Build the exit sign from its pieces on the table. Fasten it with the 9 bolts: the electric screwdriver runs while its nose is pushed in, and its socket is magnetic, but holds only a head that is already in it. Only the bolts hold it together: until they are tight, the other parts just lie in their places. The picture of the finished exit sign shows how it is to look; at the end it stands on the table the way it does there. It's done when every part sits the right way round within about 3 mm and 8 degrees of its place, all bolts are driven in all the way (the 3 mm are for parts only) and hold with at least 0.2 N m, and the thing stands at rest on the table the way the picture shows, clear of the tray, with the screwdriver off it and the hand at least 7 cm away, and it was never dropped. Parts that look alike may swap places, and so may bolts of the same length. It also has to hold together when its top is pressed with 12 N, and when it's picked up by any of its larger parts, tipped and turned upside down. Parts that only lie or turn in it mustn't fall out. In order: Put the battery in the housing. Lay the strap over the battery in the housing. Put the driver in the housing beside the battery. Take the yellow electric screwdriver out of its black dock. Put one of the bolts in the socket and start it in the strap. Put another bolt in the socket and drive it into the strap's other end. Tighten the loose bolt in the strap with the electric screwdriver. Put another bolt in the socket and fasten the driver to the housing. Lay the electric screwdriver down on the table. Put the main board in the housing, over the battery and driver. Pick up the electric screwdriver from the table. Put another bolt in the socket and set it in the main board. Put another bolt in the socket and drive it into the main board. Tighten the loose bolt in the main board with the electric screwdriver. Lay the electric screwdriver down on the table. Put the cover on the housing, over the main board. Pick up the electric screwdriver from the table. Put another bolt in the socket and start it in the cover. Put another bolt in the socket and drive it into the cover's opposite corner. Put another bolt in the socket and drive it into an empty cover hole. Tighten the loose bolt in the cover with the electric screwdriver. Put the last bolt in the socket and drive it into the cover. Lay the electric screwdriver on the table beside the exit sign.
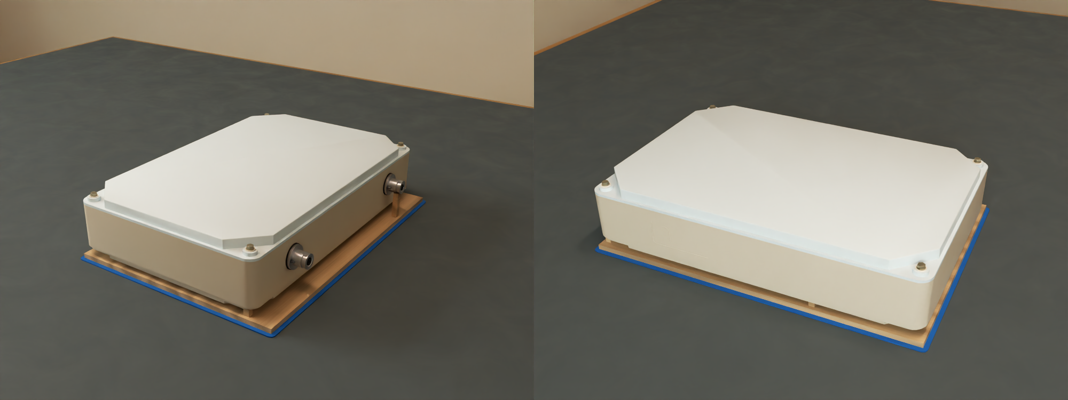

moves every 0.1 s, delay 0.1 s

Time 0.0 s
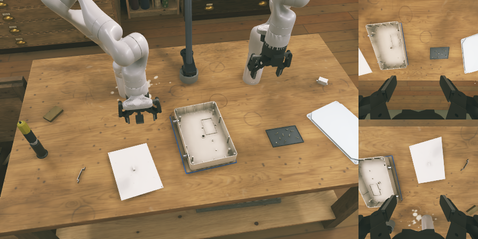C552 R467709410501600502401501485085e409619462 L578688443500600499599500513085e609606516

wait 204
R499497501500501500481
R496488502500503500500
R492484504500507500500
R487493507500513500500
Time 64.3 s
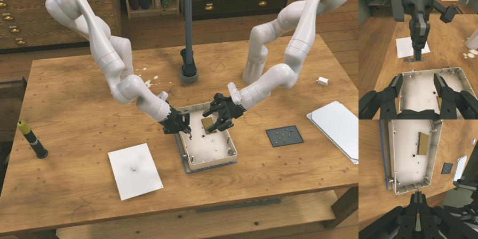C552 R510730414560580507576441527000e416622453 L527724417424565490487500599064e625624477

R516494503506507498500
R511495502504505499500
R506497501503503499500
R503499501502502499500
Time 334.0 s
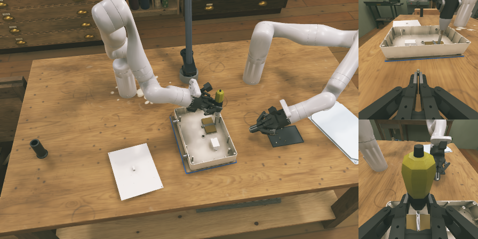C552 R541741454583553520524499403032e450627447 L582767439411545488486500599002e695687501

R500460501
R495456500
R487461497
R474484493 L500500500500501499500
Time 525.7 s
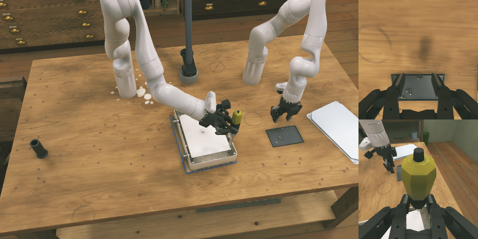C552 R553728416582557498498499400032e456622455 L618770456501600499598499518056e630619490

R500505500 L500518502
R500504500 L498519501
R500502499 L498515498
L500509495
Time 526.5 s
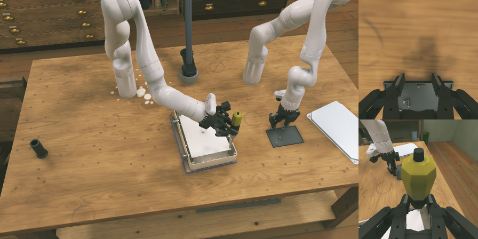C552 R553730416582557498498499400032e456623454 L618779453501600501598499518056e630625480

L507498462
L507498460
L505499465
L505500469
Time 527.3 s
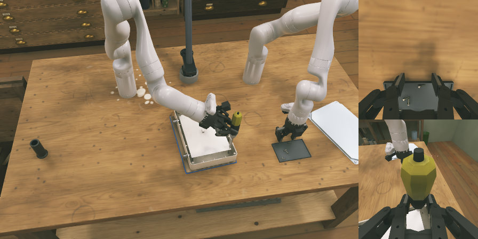C552 R553730416582557498498499400032e456623454 L621778435501600501598499518056e635631474

hold
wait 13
L501499496
L500493499
R499499501 L500486503499499500529
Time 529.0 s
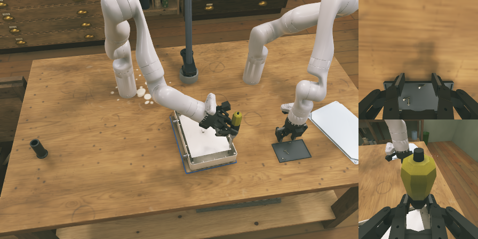C552 R553730416582557498498499400032e456623454 L621779435501600500598499518056e635631474

R499500501 L505481503499494500500
R499501500 L512482501500487500500
R500501500 L516488497500483500500
R500501500 L518495495500481500500
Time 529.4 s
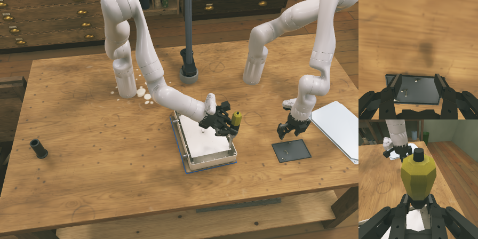C552 R553731416582557498498499400032e456623454 L623772435501600499596499527078e635627479

R500501501 L518500496500481501500
L518500496500481500500
L517500496500481500500
L517500495500481500500
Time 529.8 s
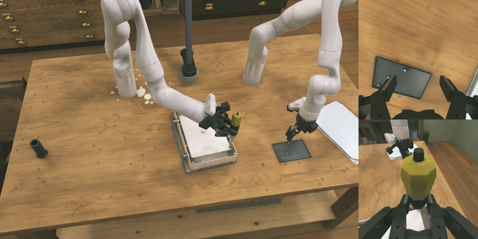C552 R553732416582557498498499400032e456623453 L631771433501600499585499552085e636627481

L518499495500481500500e499502497
L518499495500481500500
L517499494500481500500
L517500495500481500500
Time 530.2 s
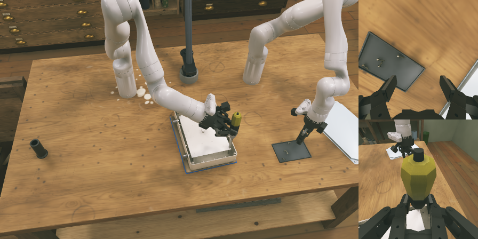C552 R553732416582557498498499400032e456623453 L639770430501600500567499574085e636627480

L518500495500482500500
L518500495500482500500
L518500495500481500500
L517500495500481500500
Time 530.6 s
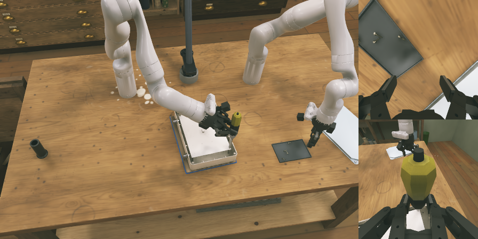C552 R553731416582557498498499400032e456623453 L646770428501600500544499590085e638629478

L517499494500481500500
L517499494500481500500
L518500494500481500500
L518500494500481500500
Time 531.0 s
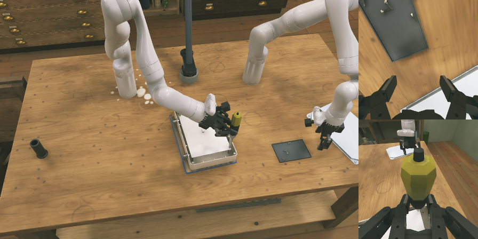C552 R553731416582557498498499400032e456623453 L654770425501600501516499599085e639631477

L518500494500481500500
L517500495500481500500
L517501495500482499500
L517500495500482499500
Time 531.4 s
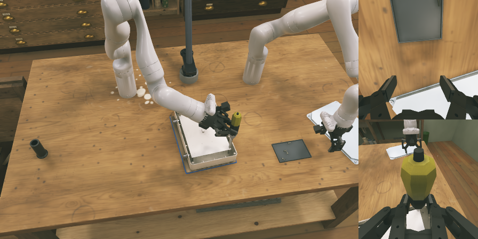C552 R553731416582557498498499400032e456623453 L662770423500600501488499599085e640633474

L516500495500481500500
L517499495500481500500
L517499495500481500500
L517499495500481500500
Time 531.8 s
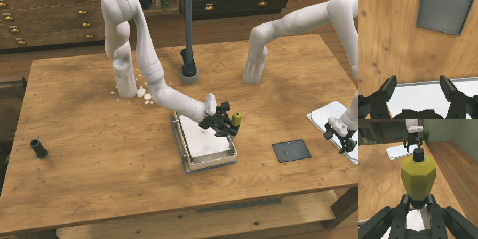C552 R553731416582557498498499400032e456623453 L669770421500600501461499592085e641635472

L518499496500481500500
L518498496500482500500e500506493
L519500496500482500500
L518502495500481500500
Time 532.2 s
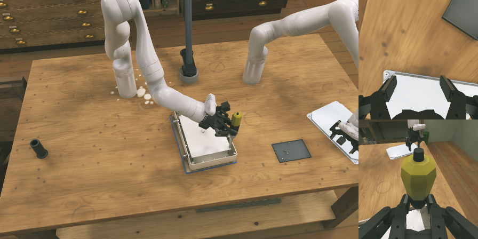C552 R553731416582557498498499400032e456623453 L678769419500600502436499577085e642638469

L518501495500481499500
L518499494499481499500
L517499494500481500500
L518498496500481500500
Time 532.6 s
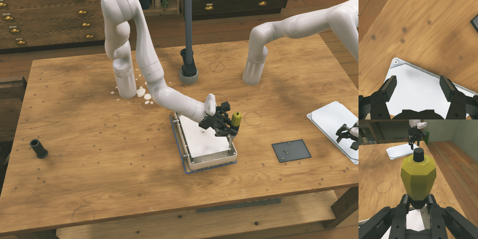C552 R553731416582557498498499400032e456623453 L685770417500600501417499556085e643642466

L518498495500481500500
L517499495500481500500
L517500495500481500500
L517500495500482500500
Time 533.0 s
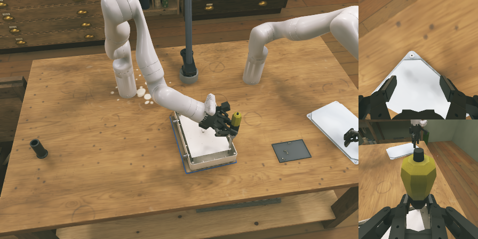C552 R553731416582557498498499400032e456623453 L693769415499600501405499531085e645647464

L517499495500482500500
L517499494500481499500
L516500493500481499500
L515501494500481500500
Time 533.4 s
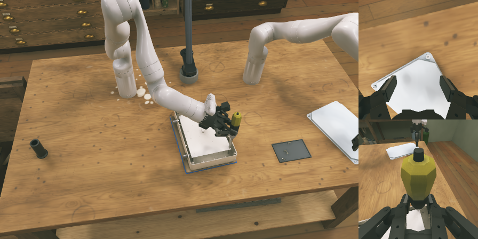C552 R553731416582557498498499400032e456623453 L700769413499600501400499503085e648652461

L516500495499481500500
L518499496499481500500
L517500496500482500500
L516503496500482500500
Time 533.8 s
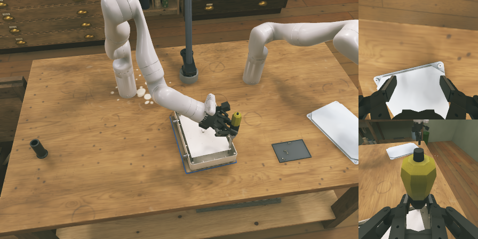C552 R553731416582557498498499400032e456623453 L707768411499600500403499475085e651658459

L513507497500486500500
L510510498500491500500
L504511499
L501509500
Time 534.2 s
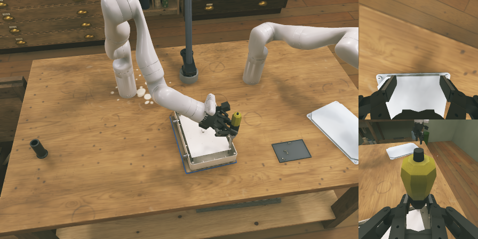C552 R553731416582557498498499400032e456623453 L713771410498600500411499455085e655664457

L501504499
L500503500
hold
hold
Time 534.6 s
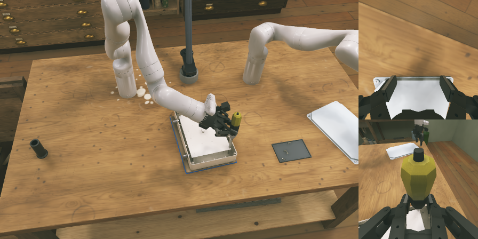C552 R553732416582557498498499400032e456623453 L713774410498600500411499455085e655666457

hold
hold
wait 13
R500501499 L499505499
R500504499 L499512498
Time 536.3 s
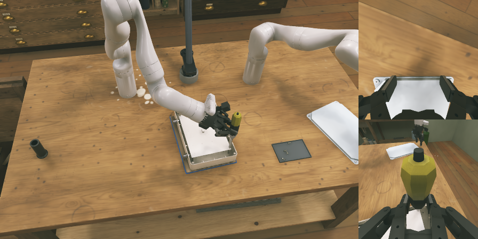C552 R553731416582557498498499400032e456623453 L713774410498600500411499455085e655666457

R500504499 L497516499
L498514501
R500501500 L497506504499501499500
L493503509500501500500
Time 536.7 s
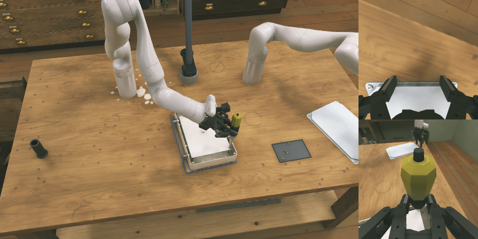C552 R553732416582558498498500400032e457624452 L712779410498600500411499455085e656668456

L488500514500503500500
L482500521500504500500
L479501527501505500500
L478501528501506500500e486474508
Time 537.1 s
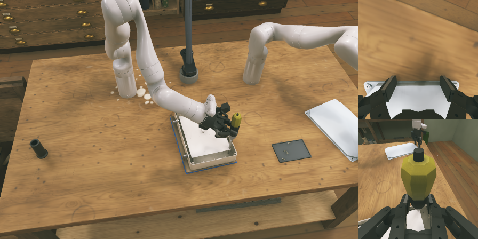C552 R553732416582557498498500400032e456624452 L708779415499600499409499458085e652661458

L479499528501506500500
L481500528501506500500
L482499528500506500500
L483500528500506500500
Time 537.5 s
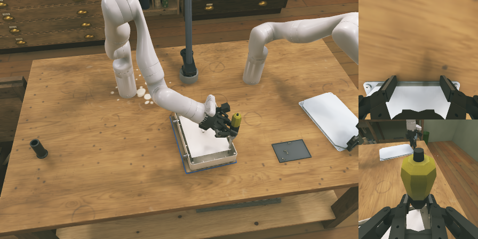C552 R553733416582557498498500400032e456624452 L699780427499600500406499466085e647650462

L485500529500505500500
L484501529500505501500
L485501530500506501500
L485501529501506500500
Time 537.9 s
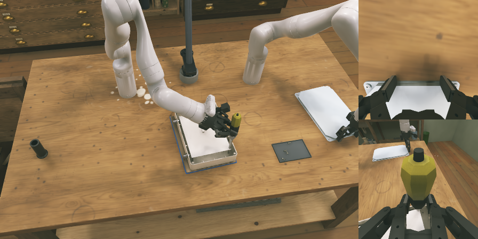C552 R553733416582557498498500400032e456624452 L692780438499600500404499473085e646642468

L486501527501505500500
L489500521501504500500
L494500513
L497500504
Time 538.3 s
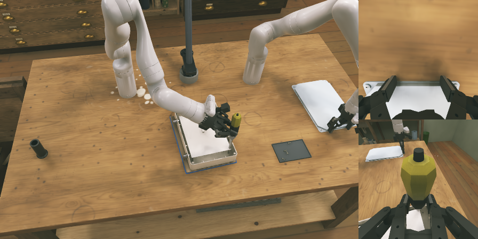C552 R553733416582557498498500400032e456624452 L687780449499600500402499480085e645636474

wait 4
L500500500
R500501500
R500502500
R500504500
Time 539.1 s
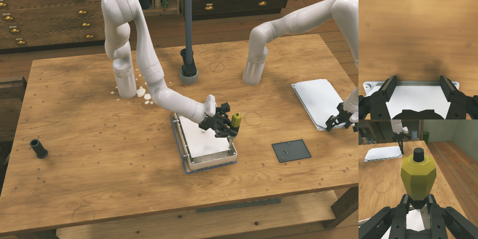C552 R553733416582557498498499400032e456624452 L686780450499600501402499481085e645636474

R499504500
hold
hold
R500503500
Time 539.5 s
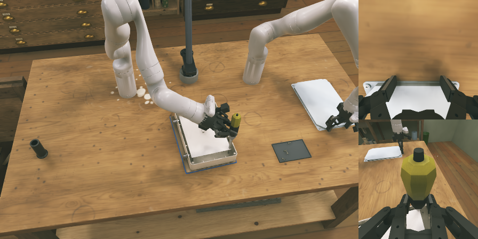C552 R552733416582557498498499400032e456624452 L686780450499600501402499481085e645636474

hold
hold
hold
hold
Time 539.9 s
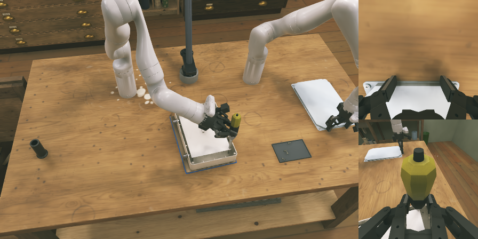C552 R552733416582557498498499400032e456624452 L686780450499600501402499481085e645636474

hold
R500503500
hold
hold
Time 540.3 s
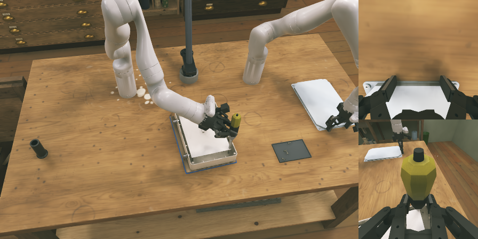C552 R553733416582557498498499400032e456624452 L686780450499600501402499481085e645636474

hold
R500503500
hold
hold
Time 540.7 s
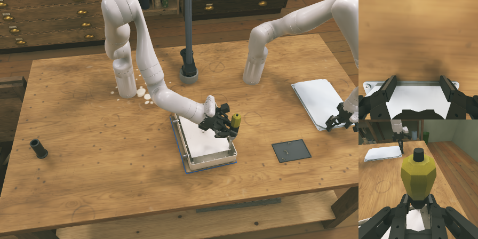C552 R553733416582557498498499400032e456625452 L686780450499600501402499481085e645636474

hold
hold
R500503500
hold
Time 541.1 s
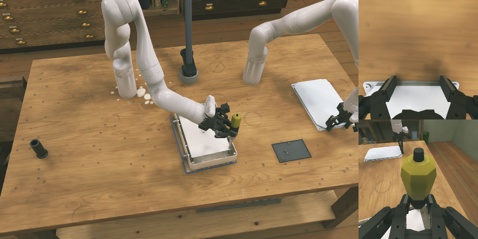C552 R553733416582557498498499400032e457625452 L686780450499600501402499481085e645636474

hold
hold
hold
R500503500
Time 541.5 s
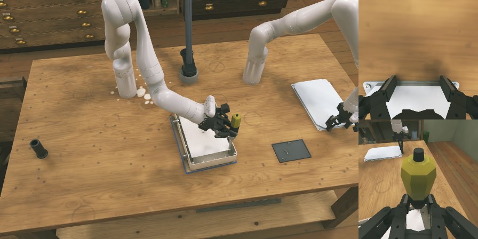C552 R553734416582557498498499400032e457625452 L686780450499600501402499481085e645636474

L500495499
L501488497500499500500
L505484502500494500500
L509486512500487500500
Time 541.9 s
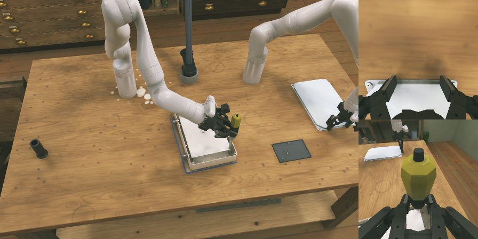C552 R553734416582557498498499400032e457625452 L686777450499600501402499481085e644635475

R500503500 L510490519500482500500
L509494519500481500500e499496504
L509497518500482500500
L509499520500482500500
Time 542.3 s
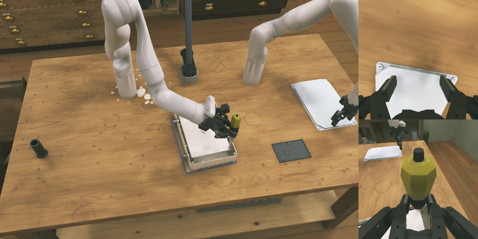C552 R553734416582557498498499400032e457625451 L690773456499600500409499459085e643632478

L509498520500481500500
L510498520500481500500
L510497519500481500500
L509498520500482500500
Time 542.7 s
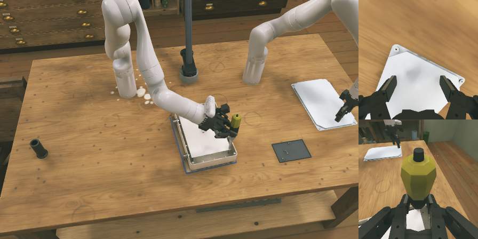C552 R553734416582557498498499400032e457625451 L694772464499600500424499435085e644631480

R499503500 L510498520500482500500
L511499521500481500500
L510499520500481500500
L509499521500482500500
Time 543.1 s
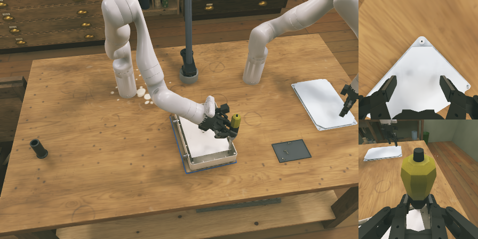C552 R552734416582557498498499400032e457625451 L698771473499600499445499417085e646631482

R500503500 L509499521500482500500
L509498520500481500500
L509498519500481500500e504504499
L511498521501482500500
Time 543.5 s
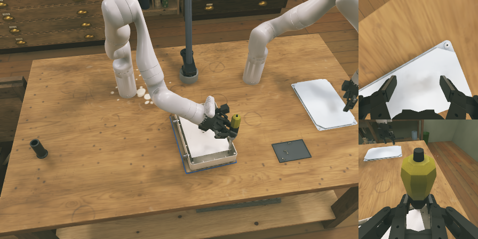C552 R553734416582557498498500400032e457625451 L702770482499600499470499405085e648631483

L510498520500482500500
R500503500 L511497519500481500500
L510498519500482500500
L509501518500483500500
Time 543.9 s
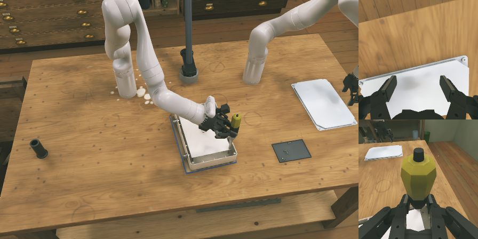C552 R553734416582557499499499400032e457625451 L706769491500600499497499400085e650633484

L508505516500486500500
L505509510500491500500
R499503500 L502510503500496500500
L501508501
